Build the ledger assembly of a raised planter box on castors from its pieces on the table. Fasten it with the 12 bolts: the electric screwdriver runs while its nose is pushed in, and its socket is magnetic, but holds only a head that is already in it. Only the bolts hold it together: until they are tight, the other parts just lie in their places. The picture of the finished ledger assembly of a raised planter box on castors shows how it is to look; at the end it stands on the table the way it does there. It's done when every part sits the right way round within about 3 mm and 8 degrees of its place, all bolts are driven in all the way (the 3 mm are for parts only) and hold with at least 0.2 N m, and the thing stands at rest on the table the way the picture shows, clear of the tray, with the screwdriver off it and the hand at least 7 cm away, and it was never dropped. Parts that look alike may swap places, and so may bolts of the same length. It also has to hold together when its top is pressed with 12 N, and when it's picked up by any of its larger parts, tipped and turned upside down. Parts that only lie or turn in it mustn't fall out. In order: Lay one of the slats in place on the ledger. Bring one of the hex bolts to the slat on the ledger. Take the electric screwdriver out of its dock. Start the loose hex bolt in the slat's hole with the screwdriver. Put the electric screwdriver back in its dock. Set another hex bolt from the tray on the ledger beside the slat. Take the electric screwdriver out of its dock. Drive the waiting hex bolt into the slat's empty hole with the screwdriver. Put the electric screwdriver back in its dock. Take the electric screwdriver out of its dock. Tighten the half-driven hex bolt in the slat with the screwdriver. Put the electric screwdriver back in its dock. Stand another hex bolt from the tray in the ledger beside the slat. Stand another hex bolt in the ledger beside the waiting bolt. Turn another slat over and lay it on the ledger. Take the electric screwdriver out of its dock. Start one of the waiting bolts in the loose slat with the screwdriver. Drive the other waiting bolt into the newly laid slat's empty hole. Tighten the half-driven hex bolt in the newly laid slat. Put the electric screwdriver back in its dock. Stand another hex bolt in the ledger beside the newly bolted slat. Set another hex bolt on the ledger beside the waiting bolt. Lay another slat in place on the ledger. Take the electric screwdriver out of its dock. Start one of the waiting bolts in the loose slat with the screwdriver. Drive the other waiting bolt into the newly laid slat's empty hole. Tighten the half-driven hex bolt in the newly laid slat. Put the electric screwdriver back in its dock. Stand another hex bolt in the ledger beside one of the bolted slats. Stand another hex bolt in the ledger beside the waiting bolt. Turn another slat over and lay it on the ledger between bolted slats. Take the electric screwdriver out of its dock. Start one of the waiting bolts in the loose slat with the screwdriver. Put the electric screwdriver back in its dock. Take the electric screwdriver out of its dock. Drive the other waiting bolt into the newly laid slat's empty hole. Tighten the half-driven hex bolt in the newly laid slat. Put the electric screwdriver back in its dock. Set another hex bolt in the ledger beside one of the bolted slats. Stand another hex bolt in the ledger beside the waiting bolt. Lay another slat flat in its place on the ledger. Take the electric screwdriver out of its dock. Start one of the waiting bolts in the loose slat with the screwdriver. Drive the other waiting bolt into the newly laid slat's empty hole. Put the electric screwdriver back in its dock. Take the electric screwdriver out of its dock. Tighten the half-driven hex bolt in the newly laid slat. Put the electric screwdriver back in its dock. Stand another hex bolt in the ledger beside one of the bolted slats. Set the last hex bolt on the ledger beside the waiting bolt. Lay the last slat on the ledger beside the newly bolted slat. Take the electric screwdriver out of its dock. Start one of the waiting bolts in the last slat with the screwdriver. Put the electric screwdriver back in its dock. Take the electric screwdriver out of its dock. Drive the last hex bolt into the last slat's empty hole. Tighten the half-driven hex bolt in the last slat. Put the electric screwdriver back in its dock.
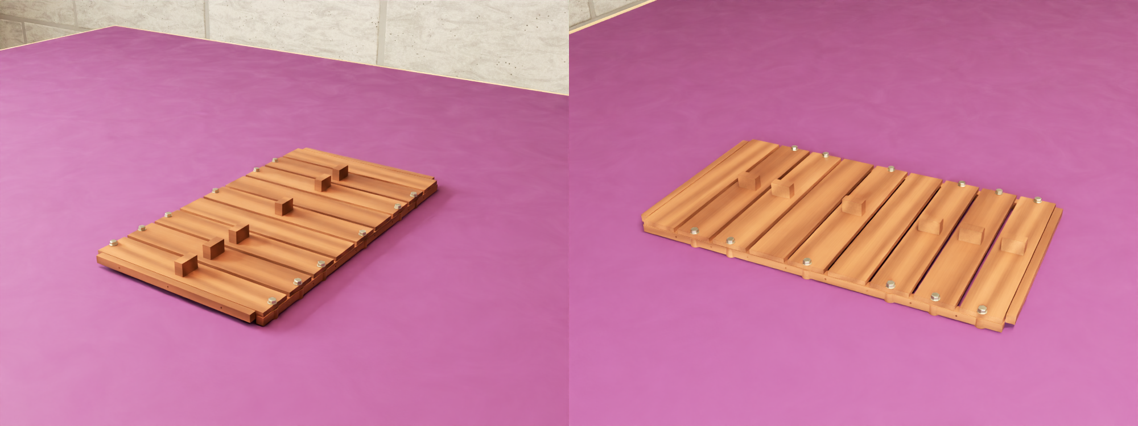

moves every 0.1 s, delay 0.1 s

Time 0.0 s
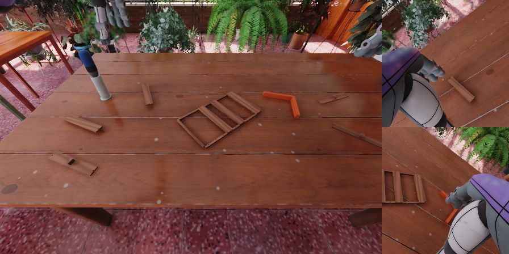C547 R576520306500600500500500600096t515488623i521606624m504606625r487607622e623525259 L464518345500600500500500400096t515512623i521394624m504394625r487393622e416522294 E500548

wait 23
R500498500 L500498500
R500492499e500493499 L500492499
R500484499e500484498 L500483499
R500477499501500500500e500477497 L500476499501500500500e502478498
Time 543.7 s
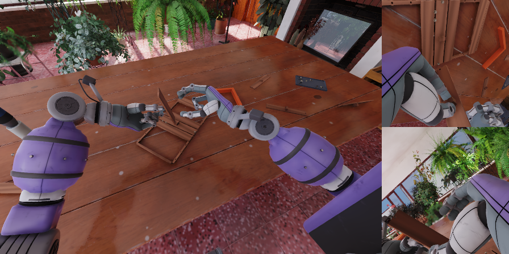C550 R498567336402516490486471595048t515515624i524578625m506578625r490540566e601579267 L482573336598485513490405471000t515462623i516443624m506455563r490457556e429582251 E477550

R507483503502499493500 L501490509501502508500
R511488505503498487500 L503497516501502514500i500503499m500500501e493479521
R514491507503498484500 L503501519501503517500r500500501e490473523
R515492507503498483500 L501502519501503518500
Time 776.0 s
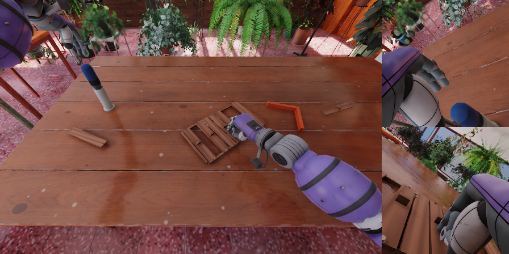C550 R541609347473584547458446573000t521544581i517549625m506544575r490540566e605578245 L408555383500600500526500403058t515490624i521417625m504416625r488416621e410535291 E500550

R501496500
Ri500499500
hold
hold
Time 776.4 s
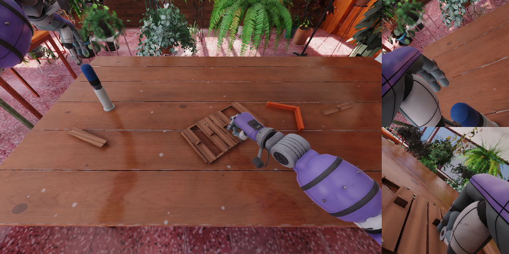C550 R541608346473584547458446573000t521544581i517549625m506544575r490540566e606577245 L408555383500600500526500403058t515490624i521417625m504416625r488416621e410535291 E500550

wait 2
Lt500499500m500501500
L500506499501500500500
L501516496502500500500i500501500
L501524496502500500500m500501500r500501500
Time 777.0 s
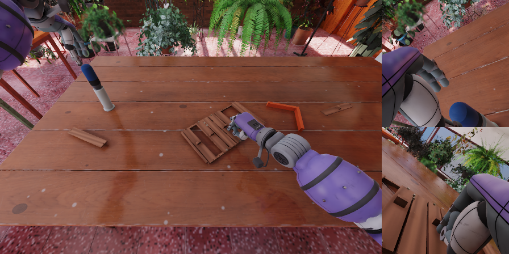C550 R541608347473584547458446573000t521544581i518547624m506544575r490540566e606577245 L408557383500600501526501403057t515489624i521417625m504417625r488416621e410536291 E500550

L500528498502500500500t500499500
L500529500t500497500i500501500r500502500
L499529501t500492500i500504500m500502500r500502500
L499526501t501488500i500507500m500503500
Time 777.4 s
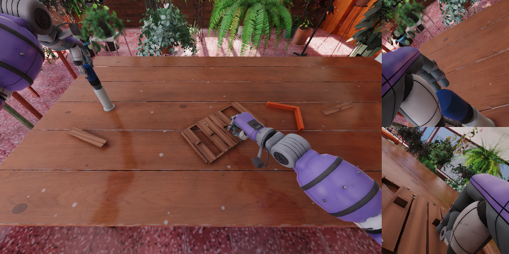C550 R541608347473584547458446573000t521544581i518547624m506544575r490540566e606577245 L408567382500600503526503403055t515488624i521418625m504418625r488417621e408544287 E500550

L500524501t501487499i500508500m500505500
L501516501t500505500i500498500m500501500
Lt499510500m500499500
L500501500
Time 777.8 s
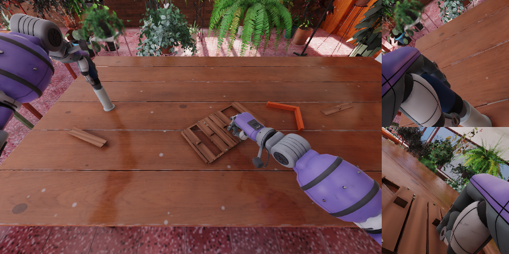C550 R541608347473584547458446573000t521544581i518547624m506544575r490540566e606577245 L408576383500600503526503403039t516478624i521425625m504422625r488419621e408548286 E500550

Lt500504500
hold
L500501500t500499500
L500504500
L500506499
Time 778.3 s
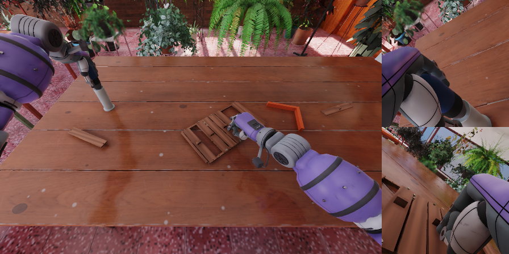C550 R541608347473584547458446573000t521544581i518547624m506544575r490540566e606577245 L408577383500600503526503403052t515487624i521420625m504420625r488419621e408548285 E500550

L500506499
L499505500
L499505500
L500505500
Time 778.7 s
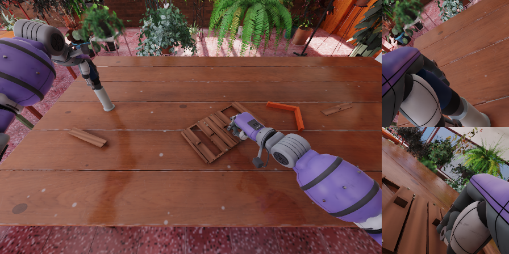C550 R541608347473584547458446573000t521544581i518547624m506544575r490540566e606577245 L408579383500600503526503403052t515487624i521420625m504420625r488419621e408549285 E500550

L500505500
L500505500
L500506500
L500500500
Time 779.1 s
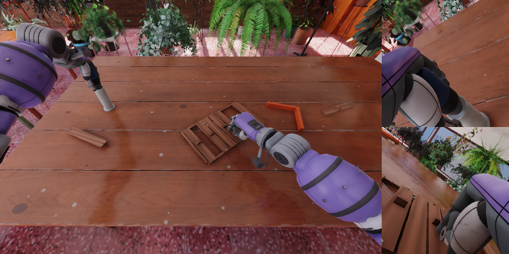C550 R541608347473584547458446573000t521544581i518547624m506544575r490540566e606577245 L408581383500600504526504403052t515487624i521420625m504420625r488419621e408550285 E500550

hold
hold
hold
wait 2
Lt500496500i500504500m500504500r500504500
